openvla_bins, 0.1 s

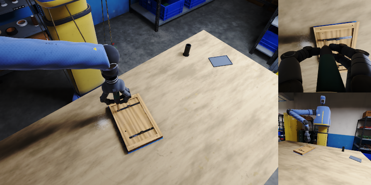R -120 51 1001, 3 61 79, 97 -22 13, 18, tips 0 -21 157, 15 20 159, -15 20 158. Base. Camera 954, 1 -60 -80

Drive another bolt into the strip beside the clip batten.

128 129 130 128 128 128 6 128 128 128 128 128 128 128 128 128 128 128 128
